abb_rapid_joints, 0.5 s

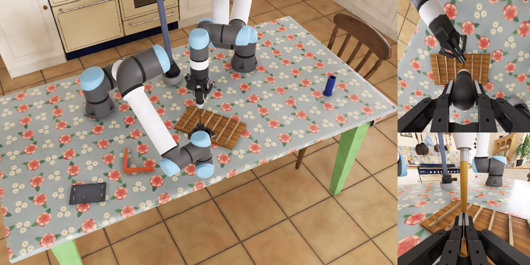R joints 14 52 72 43 55 5, 460 -41 831, -92 37 -12, 37 93 0, 2. L joints 37 12 90 103 91 -15, 438 -32 1019, 2 -1 -100, -79 -61 -1, 36. Camera 1603 -565 2151, -62 28 -73, 42 91 -1
T_ROB_R: MoveAbsJ [13.8,52.5,72.2,43.0,54.8,4.8], vmax, fine, tool0;
T_ROB_R: g_MoveTo 1.7;
T_ROB_L: MoveAbsJ [37.2,11.8,90.2,102.9,90.5,-15.2], vmax, fine, tool0;
T_ROB_L: g_MoveTo 35.6;

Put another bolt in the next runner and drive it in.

T_ROB_R: MoveAbsJ [13.8,52.4,72.5,43.1,54.7,4.8], vmax, fine, tool0;
T_ROB_R: g_MoveTo 16.7;
T_ROB_L: MoveAbsJ [37.2,11.8,90.2,102.9,90.6,-14.6], vmax, fine, tool0;
T_ROB_L: g_MoveTo 26.4;
